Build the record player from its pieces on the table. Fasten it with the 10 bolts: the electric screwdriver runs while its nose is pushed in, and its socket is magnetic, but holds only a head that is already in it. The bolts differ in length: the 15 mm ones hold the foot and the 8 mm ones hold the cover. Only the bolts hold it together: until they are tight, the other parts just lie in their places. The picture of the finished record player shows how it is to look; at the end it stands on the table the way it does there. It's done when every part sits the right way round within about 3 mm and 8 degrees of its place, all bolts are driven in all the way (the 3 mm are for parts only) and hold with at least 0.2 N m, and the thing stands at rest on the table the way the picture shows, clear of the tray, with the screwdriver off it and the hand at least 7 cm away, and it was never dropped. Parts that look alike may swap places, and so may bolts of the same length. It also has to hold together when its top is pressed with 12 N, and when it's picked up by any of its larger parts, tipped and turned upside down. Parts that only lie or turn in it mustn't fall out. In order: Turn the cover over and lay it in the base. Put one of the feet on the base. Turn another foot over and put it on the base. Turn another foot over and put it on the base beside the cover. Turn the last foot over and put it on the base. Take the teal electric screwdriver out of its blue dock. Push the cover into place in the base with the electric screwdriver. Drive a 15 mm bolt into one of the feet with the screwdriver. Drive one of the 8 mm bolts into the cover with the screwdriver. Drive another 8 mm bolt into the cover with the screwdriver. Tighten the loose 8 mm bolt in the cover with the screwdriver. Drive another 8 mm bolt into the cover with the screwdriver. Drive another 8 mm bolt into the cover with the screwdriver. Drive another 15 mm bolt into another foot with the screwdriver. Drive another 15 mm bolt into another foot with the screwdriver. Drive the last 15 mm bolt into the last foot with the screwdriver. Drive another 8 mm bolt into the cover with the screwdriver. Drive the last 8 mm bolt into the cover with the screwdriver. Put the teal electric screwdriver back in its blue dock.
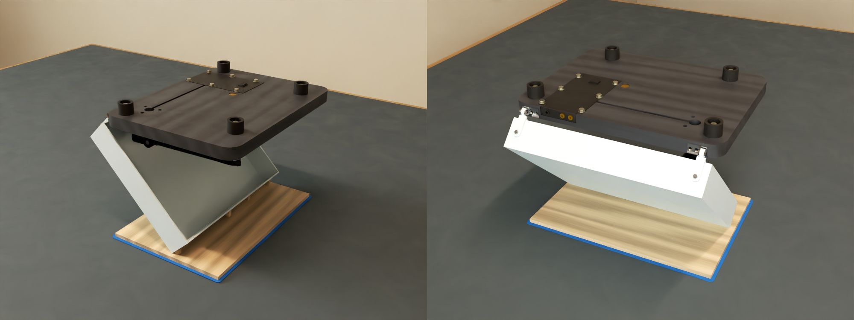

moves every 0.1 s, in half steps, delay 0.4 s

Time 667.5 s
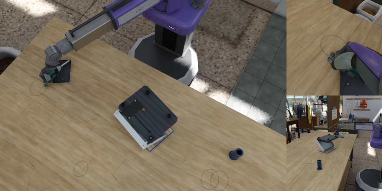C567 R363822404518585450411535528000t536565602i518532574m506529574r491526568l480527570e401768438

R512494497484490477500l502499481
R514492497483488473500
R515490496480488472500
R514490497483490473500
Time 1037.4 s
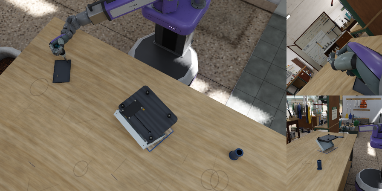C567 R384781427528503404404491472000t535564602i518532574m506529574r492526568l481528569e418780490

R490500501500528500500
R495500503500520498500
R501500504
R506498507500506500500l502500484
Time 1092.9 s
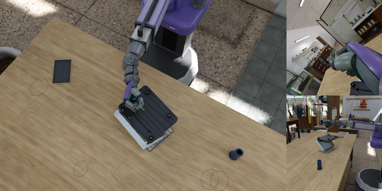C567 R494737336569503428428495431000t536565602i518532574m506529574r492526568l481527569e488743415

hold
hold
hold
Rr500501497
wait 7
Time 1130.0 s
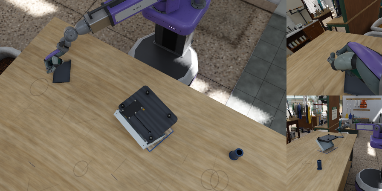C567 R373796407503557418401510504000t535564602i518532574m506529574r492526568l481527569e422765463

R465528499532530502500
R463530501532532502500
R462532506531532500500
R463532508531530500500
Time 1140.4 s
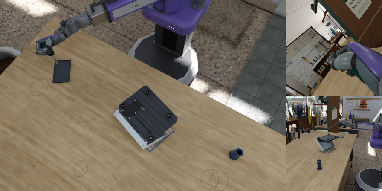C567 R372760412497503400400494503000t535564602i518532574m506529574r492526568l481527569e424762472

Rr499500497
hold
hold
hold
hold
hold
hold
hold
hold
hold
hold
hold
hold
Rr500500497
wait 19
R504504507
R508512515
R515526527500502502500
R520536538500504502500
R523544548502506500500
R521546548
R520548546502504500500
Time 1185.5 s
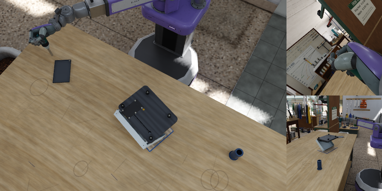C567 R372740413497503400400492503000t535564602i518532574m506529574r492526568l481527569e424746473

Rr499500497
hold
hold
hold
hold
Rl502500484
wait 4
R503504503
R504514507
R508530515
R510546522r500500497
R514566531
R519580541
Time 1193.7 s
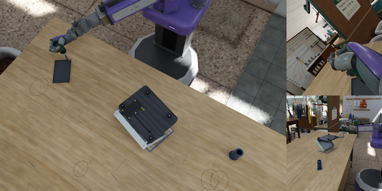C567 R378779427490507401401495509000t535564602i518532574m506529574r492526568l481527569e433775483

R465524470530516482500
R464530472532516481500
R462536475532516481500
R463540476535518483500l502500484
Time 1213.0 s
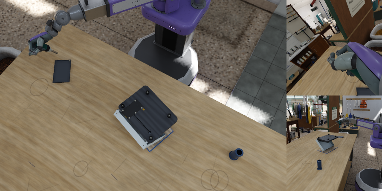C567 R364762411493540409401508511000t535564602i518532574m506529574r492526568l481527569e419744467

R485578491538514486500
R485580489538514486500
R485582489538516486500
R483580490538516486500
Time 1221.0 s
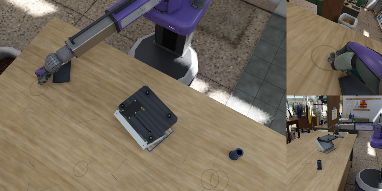C567 R353822407492593464416513552000t535564602i518532574m506529574r492526568l481528569e402770428

R491496513521514526500
R491496515523514525500
R493494512522514523500
R493492512520512522500
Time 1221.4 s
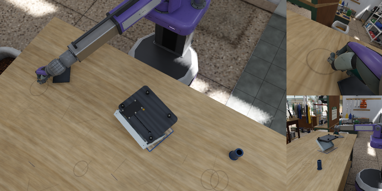C567 R351822410477595477420495559000t535564602i518532574m506529574r492526568l481528569e406773424

R495494512515510517500
R498496509509506510500r499499498
R501498506
R503498505
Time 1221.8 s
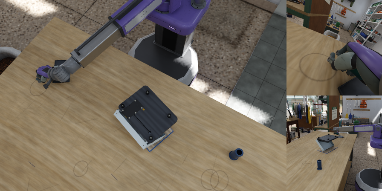C567 R348821412460591493428473564000t535564602i518532574m506529574r492526568l481528569e409779418

R505498505
R505498505
R505498505r500500497
R507500502497498495500
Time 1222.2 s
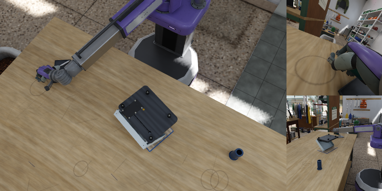C567 R348821414454589499433465565000t535564602i518532574m506529574r491526568l481527569e410783416

R506500500493496489500
R506500499491494488500
R506500499488492486500
R507500496488494486500
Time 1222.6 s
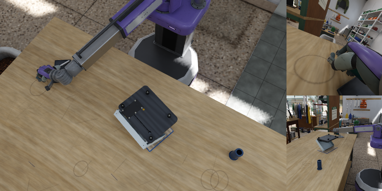C567 R348821414454589500432465565000t535564602i518532574m506529574r492526568l481528569e410783416

R507498496488494486500r499501497
R509498496485490483500
R509498496485490481500
R502496501497498497500
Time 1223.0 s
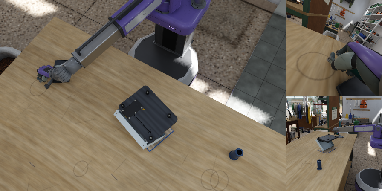C567 R349822413462592492427475564000t535564602i518532574m506529574r492526568l481528569e410780418

R496494507512506514500
R495492512518512522500
R494492510516512521500l502500484
R499496504503502505500
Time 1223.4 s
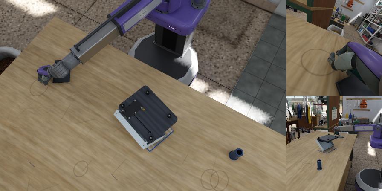C567 R351823412472594482422489562000t535564602i518532574m506529574r491526568l481528569e408776422

R505500497490494486500
R511502493481488476500
R511500493482488478500r500500497
R504496501497498495500l501500484
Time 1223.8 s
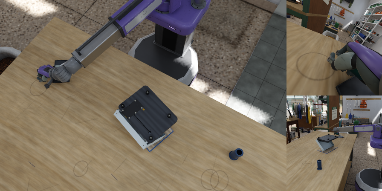C567 R349822414459591494429473565000t535564602i518532574m506529574r491526568l481528569e410780418

R496492507510506514500
R492490510519512524500
R492490510521512526500
R492490510521514526500
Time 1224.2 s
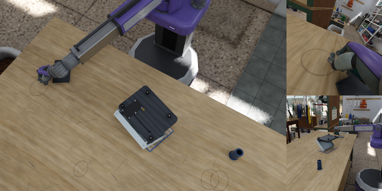C567 R351823412472594482422489561000t535564602i518532574m506529574r492526568l481528569e408776422

R494492510518512520500
R499496502503502503500r500499498
R505502495490492486500
R508502492481488476500
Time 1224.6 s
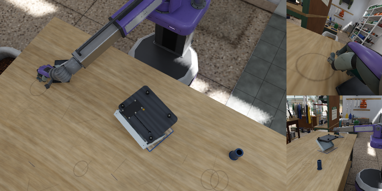C567 R349822414457590496430469564000t535564602i518532574m506529574r492526568l481528569e410780418

R512502491479488474500
R512500491478488472500
R511500493484488477500r499500497
R502496501497498495500
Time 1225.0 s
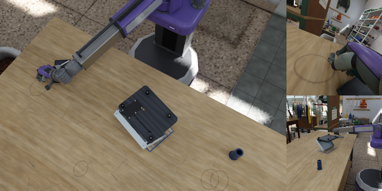C567 R349822414457590497430469565000t535564602i518532574m506529574r492526568l481528569e410782417

R496492507511506512500
R493492512518512522500
R494492510518510520500r500501497
R501496504503502505500
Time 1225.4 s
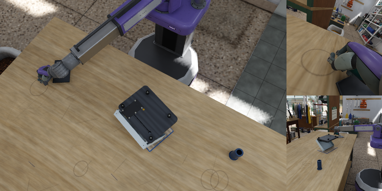C567 R351823412472594482422488561000t535564602i518532574m506529574r492526568l481528569e408776422

R506498499491494490500
R505498497490494486500
R501496498
R499494496497498495500
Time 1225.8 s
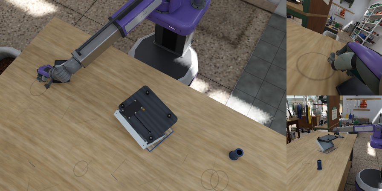C567 R349822414460591494428473564000t535564602i518532574m506529574r492526568l481528569e410780418

R499490494494496491500
R501490489488492486500
R502490485485490481500
R506492482481488476500
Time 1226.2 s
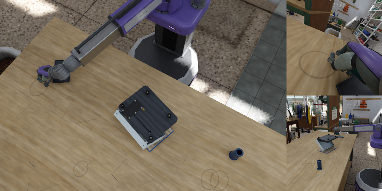C567 R350822413466593488425481563000t535564602i518532574m506529574r492526568l481528569e409778420

R506492484481488474500r499500498
R505490486481488476500
R505486486484488477500
R504488491489490482500
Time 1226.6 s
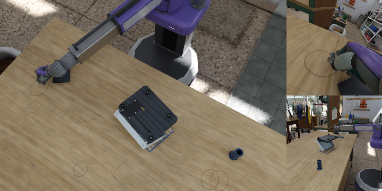C567 R350821409475594478421493560000t535564602i518532574m506529574r492526568l481528569e407774422

R503492495493494487500
hold
Rr500500497
hold
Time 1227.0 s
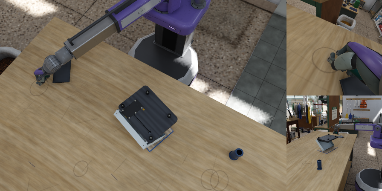C567 R352820405492593465416513553000t535564602i518532574m506529574r491526568l481528569e401769426

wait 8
Rr500500498
hold
Rl502500483
hold
hold
hold
hold
Rl501500484
hold
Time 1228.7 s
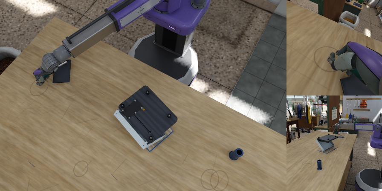C567 R352820405496593462416517552000t535564602i518532574m506529574r491526568l481528569e399767427

hold
Rr500500497
hold
hold
hold
hold
hold
Rr499500497
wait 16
Rr500500498
hold
hold
hold
hold
Rr500500497
R502492501
R506486500500498500500
R515478496498496500500
R527468491494494500500
R540458486490492501500
R551450481485488500500
R566446475482484501500
R578442467480482501500
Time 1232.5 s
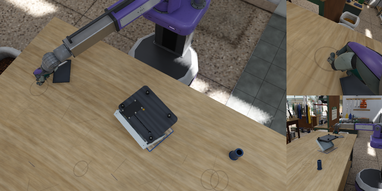C567 R353818404496592462415518550000t535564602i518532574m506529574r492526568l481528569e401766427

R588440465478480502500
R589438463475478500500
R588438465475476500500
R586442464475476500500
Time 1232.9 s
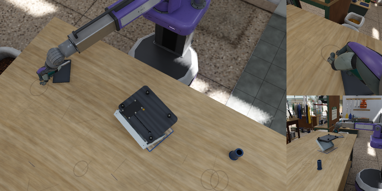C567 R363809400499588452412521542000t535564602i518532574m506529574r492526568l481528569e410760430

R586444464477476500500
R588444463477476500500
R588446463477476500500
R588446465475476500500r499500497
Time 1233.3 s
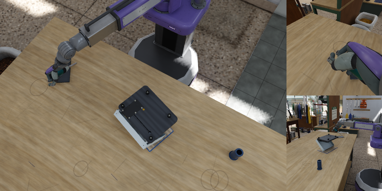C567 R381797392505579439406525525000t535564602i518532574m506529574r492526568l481528569e424753434

R587442467477478500500
R587440467477478500500
R587438467479480497500
R590436466477480498500
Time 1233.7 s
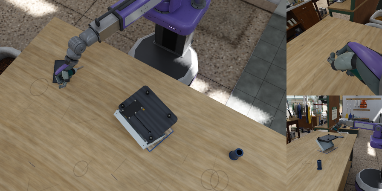C567 R398787383515568429404527505000t535564602i518532574m506529574r492526568l481528569e437748437

R589438469479480499500
R591438468479480499500
R587436469479482497500
R588436471479482497500
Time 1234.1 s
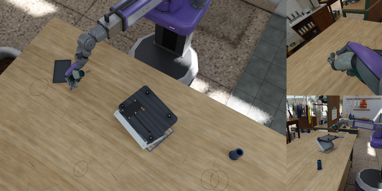C567 R416775376526556421404526487000t535564602i518532574m506529574r491526568l481528569e448744439

R588436471479480497500
R589436469477480500500r500500497
R588438465477480500500
R586440464477480500500
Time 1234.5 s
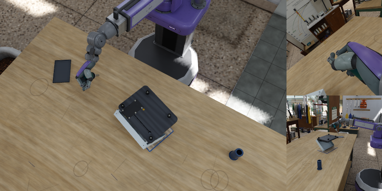C567 R434763369536544418407523472000t535564602i518532574m506529574r491526568l481527569e458740439

R585444462475480500500
R587448459474480503500
R586450457474480503500r500501498
R578456459474482505500
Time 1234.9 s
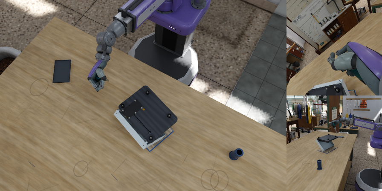C567 R452750362546531417411518457000t535564602i518532574m506529574r491526568l481527569e468737438

R569466462476484504500
R557478465480488503500r500500497
R544490470484490502500
R532500479488494501500
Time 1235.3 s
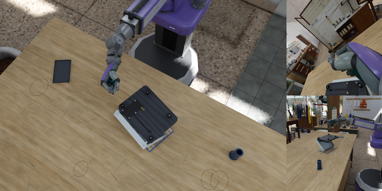C567 R470739354557518420418508444000t535564602i518532574m506529574r492526568l481527569e476736432

R518508489492496502500
R507512496
R502510500
R500508502
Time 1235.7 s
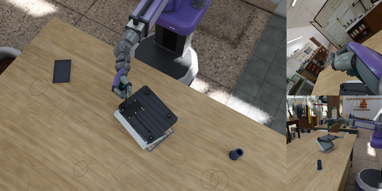C567 R483734346563508423423497436000t535564602i518532574m506529574r492526568l481527569e482738426

hold
hold
hold
hold
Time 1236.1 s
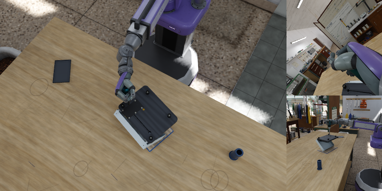C567 R485736344565506424424494435000t535564602i518532574m506529574r492526568l481527569e483741424

hold
hold
hold
hold
hold
hold
Rr500499497
hold
hold
hold
hold
hold
Rr500500497
hold
hold
Rr500501498
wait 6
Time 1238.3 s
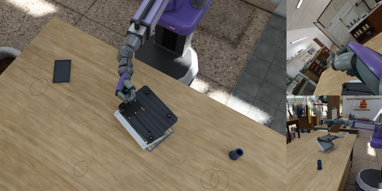C567 R485737344565506424424494435000t535564602i518532574m506529574r492526569l481527569e484742424

R499500502
Rr499500497
R500500502
hold
R500500502r500500497
R499500502
R499502502
R499502502
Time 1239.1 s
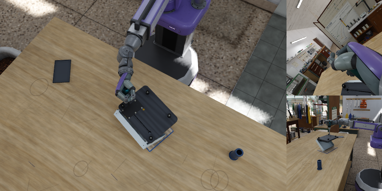C567 R485738344565506424424495435000t535564602i518532574m506529574r491526568l481527569e483742424

R499502502
hold
R500498502
R500498502
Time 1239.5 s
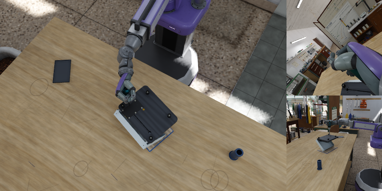C567 R485738344565506424424494435000t535564602i518532574m506529574r491526568l481527569e484743424

R500500502
R499500502
R499500502
R499502502r500500497
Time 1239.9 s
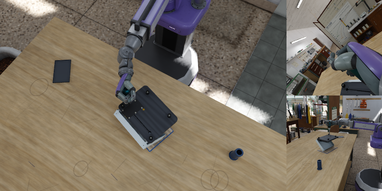C567 R486739344565506424424494435000t535564602i518532574m506529574r491526568l481527569e484743423

hold
R499498502
hold
hold
hold
